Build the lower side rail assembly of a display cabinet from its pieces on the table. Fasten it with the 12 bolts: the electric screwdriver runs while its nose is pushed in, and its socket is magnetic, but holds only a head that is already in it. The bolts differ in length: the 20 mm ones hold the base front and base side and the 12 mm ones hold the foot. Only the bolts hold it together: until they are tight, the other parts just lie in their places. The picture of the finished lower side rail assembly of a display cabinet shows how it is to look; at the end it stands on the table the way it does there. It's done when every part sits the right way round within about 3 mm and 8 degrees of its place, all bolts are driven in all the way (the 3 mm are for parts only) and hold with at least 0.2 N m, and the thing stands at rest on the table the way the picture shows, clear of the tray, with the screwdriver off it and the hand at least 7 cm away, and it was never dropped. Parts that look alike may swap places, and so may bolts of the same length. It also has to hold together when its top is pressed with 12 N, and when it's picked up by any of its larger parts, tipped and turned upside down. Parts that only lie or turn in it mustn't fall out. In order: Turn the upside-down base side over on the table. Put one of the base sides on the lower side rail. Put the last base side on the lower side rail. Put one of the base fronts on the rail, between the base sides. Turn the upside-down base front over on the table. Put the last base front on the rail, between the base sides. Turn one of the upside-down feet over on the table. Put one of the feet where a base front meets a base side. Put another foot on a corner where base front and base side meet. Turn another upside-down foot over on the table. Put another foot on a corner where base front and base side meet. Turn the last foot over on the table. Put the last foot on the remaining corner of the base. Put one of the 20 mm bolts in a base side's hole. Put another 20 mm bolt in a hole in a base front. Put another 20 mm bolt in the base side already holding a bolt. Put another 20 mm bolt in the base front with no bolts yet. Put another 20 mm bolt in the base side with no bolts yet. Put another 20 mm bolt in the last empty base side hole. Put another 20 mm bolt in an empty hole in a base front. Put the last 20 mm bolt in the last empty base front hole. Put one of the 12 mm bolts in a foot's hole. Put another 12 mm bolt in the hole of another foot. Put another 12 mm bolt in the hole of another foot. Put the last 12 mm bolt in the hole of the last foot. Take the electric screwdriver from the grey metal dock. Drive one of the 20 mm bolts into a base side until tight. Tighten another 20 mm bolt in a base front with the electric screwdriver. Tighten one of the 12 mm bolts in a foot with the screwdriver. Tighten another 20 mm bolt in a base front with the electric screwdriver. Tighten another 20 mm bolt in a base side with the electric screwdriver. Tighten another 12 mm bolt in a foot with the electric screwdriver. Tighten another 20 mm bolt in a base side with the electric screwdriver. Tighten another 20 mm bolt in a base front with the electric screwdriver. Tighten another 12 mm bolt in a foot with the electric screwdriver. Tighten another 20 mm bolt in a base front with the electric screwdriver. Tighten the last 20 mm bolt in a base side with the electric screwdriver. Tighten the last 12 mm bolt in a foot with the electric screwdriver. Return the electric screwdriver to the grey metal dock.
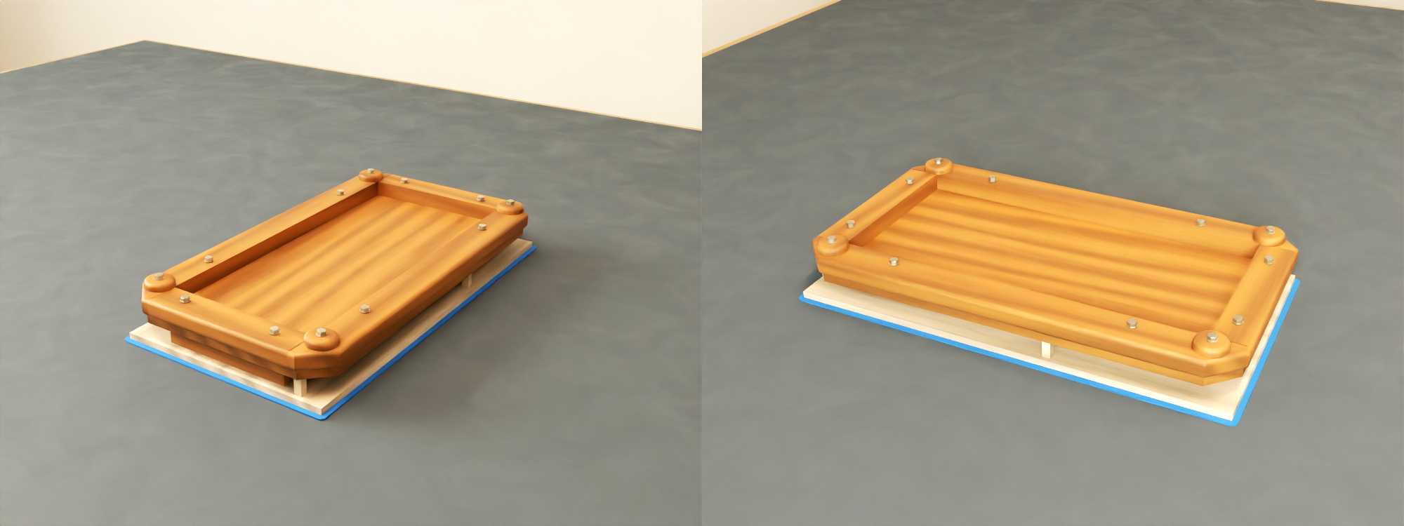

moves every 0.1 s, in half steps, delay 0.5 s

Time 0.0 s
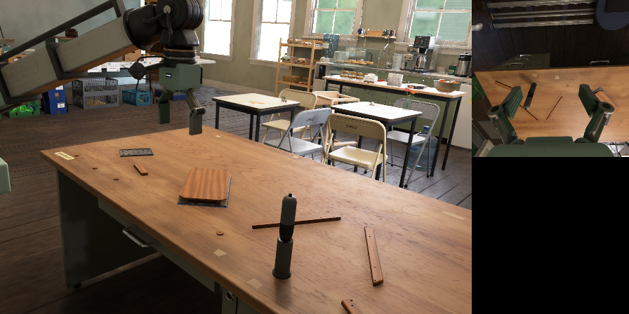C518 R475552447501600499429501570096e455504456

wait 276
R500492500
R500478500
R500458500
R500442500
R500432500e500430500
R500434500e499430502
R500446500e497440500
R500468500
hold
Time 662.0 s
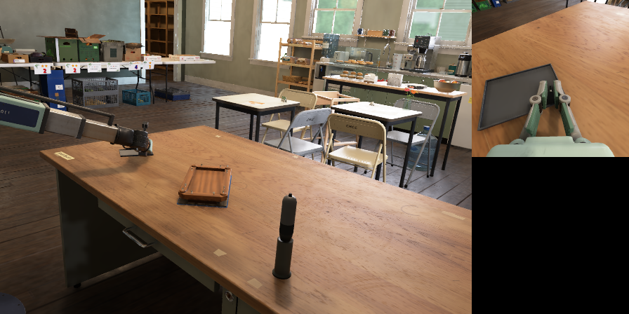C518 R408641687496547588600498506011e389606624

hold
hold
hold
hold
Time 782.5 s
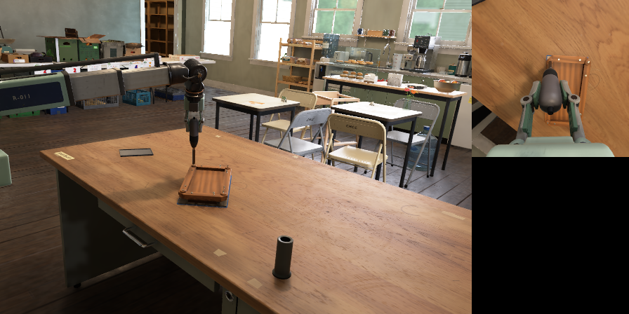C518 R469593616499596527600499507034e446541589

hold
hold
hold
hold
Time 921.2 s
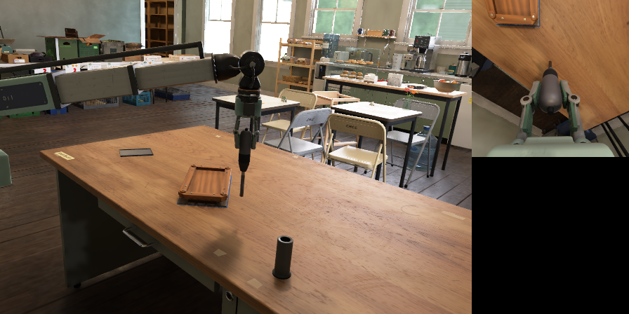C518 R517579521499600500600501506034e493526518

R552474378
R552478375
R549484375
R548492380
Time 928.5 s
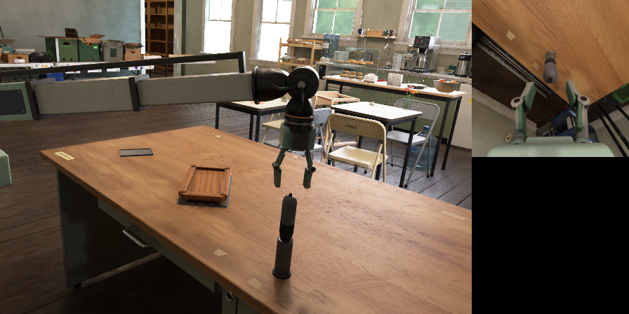C518 R541582463500600500600500506056e516529469

hold
hold
hold
hold
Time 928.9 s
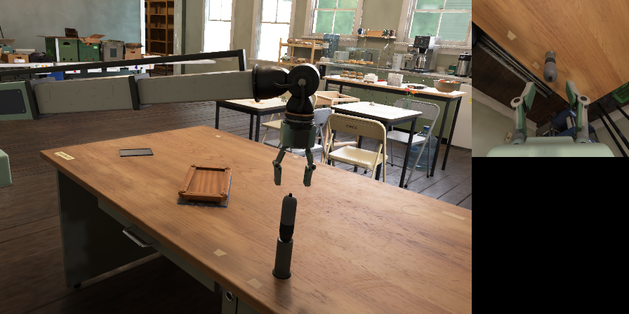C518 R541582463499600500600501506056e516529469

hold
hold
hold
hold
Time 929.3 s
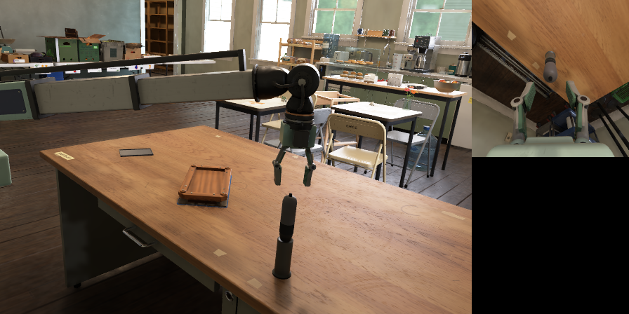C518 R541582463499600500600501506056e516529469

done
